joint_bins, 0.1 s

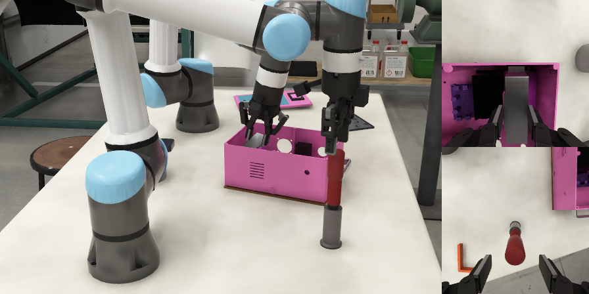R joints -1 -7 111 104 90 20, 491 -291 246, 0 0 -100, 36 93 0, 70. L joints 40 8 113 109 84 -67, 302 9 133, -21 3 -98, -94 27 21, 36. Camera 427 -1422 690, -14 91 -38, 99 15 -2

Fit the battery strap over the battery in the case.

128 128 128 128 128 128 209 128 129 129 129 128 128 69
